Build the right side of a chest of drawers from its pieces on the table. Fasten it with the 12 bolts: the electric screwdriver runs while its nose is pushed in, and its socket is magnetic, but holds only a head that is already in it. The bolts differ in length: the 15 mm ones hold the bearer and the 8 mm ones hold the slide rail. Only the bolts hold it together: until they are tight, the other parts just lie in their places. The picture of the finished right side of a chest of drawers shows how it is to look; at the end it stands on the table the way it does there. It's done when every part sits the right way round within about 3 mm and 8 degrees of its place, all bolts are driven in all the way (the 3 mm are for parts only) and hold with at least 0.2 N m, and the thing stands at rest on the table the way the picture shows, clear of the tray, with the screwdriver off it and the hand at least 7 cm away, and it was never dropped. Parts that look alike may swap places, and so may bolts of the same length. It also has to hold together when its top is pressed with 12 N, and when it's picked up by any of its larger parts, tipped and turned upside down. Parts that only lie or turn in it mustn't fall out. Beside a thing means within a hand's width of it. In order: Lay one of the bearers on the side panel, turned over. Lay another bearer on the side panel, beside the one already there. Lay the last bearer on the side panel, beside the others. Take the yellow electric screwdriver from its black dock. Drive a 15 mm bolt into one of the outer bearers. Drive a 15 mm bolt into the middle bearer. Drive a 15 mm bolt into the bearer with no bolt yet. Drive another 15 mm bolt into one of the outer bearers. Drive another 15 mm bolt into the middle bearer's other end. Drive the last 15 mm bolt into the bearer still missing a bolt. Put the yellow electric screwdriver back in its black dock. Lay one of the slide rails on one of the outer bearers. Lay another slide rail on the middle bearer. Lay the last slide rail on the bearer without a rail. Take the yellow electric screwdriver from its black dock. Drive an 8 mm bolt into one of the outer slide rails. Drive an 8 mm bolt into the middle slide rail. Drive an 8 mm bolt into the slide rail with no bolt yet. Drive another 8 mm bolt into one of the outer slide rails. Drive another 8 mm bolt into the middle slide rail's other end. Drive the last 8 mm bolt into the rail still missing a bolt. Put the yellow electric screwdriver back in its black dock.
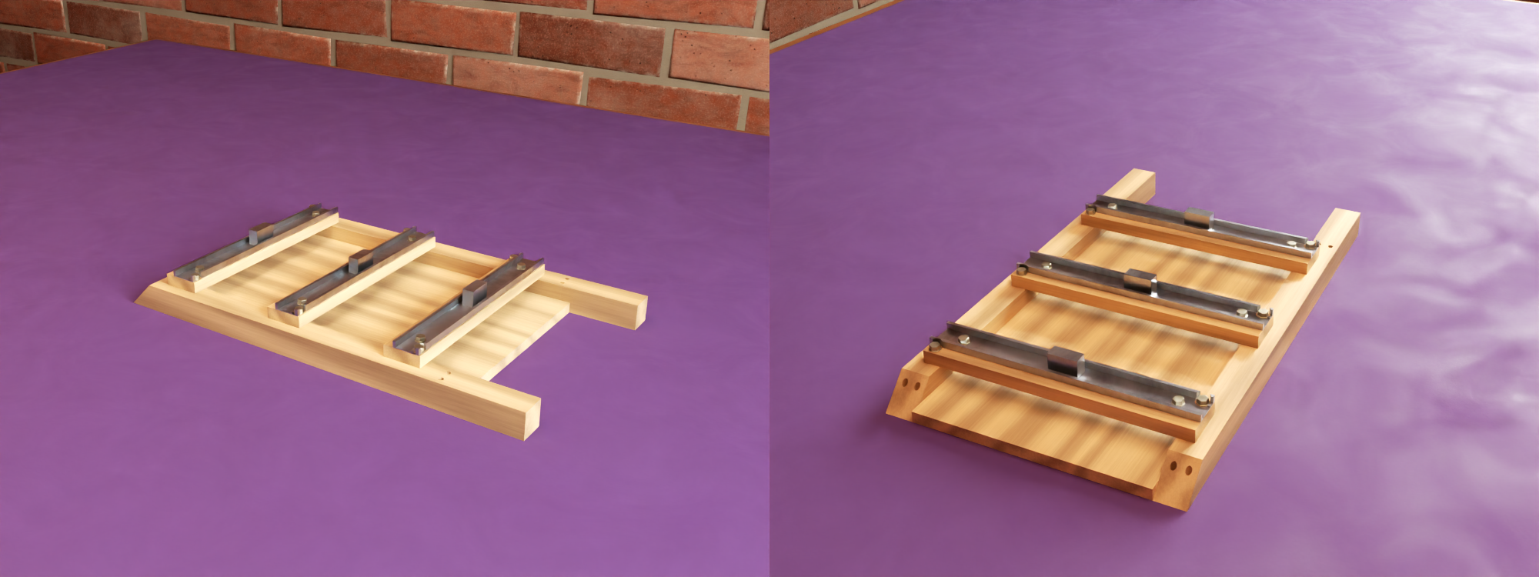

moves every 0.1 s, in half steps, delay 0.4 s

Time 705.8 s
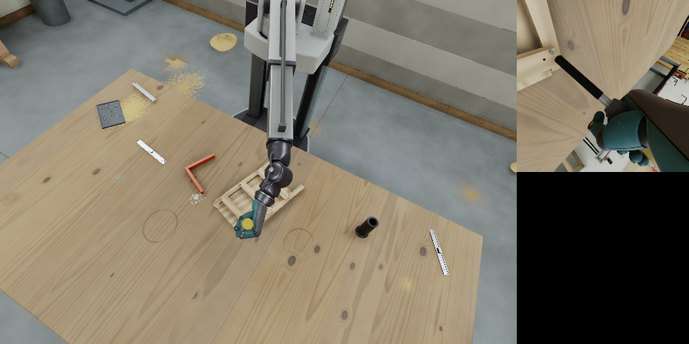C557 R497704327409531472540542418000t536565601i519532574m505528574r492526568l480527569e532668387

hold
hold
hold
hold
hold
Rl503501485
Rt499503499
hold
hold
Ri501499496
hold
hold
hold
hold
Rr500502488
hold
Rt498502499
hold
Rl502500484
hold
hold
Ri500498496
hold
hold
hold
Ri501499496
hold
hold
Rt498503498
hold
hold
hold
hold
hold
hold
hold
Ri501500496
Rt498502499
Rl503500484
hold
hold
hold
hold
Ri501499496
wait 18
Rt498501499
Ri501498496
hold
hold
hold
Ri501499496r499501488
Rt499502500
hold
hold
Rl502500484
Rt498503498i501500496
Rr500502488
hold
hold
Rt498503499
Rl503500484
hold
hold
hold
hold
hold
Rr500502488
hold
hold
hold
hold
hold
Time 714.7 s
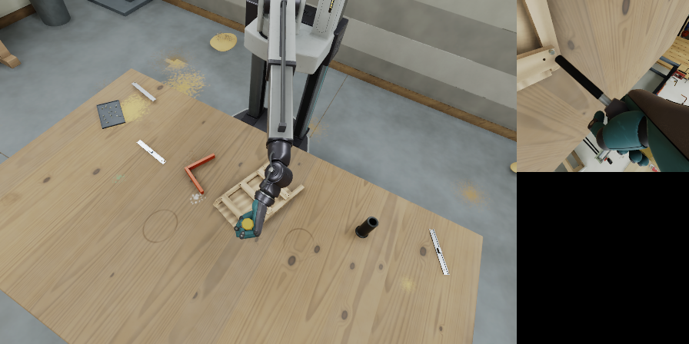C557 R497704327409531472540542418000t536565601i519532573m505528574r492526568l480527569e532668387

hold
hold
hold
hold
Ri501499496
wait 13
Rt498502498
hold
hold
hold
Ri500499496
hold
hold
Rt499502500
hold
hold
hold
hold
Ri501498496
hold
hold
Ri501499496
hold
hold
hold
hold
hold
hold
Rt498503498
hold
hold
hold
Ri501500496
hold
hold
hold
Rr500501488
Rt498502499
hold
hold
hold
hold
hold
hold
hold
hold
Ri501499496
hold
hold
hold
hold
hold
hold
hold
Rt498501500
R498488498
R496474496r500502488
R496466494
R498464494
R500474496
Rt499502499
hold
hold
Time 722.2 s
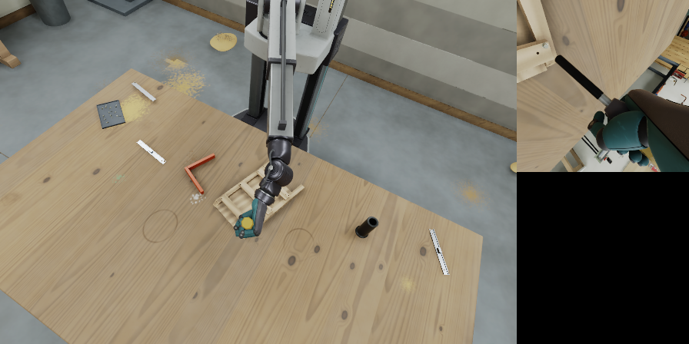C557 R497699326409531472540542418000t536565602i519532573m505528574r492526568l480527569e531663386

hold
hold
Ri501498496
hold
Rt498503499
